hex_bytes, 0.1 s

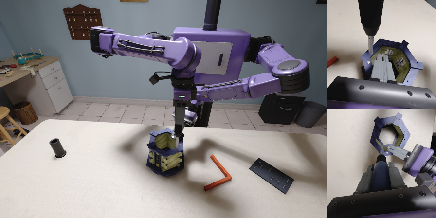R 59 323 435, 1 100 0, 6 0 100, 35. L 53 459 480, -46 58 -68, -83 0 56, 2. Base. Camera 620, 1 56 83, 100 -1 0

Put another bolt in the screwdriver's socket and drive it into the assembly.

800800800800800800BCE7E6806811800800800F6D800800800
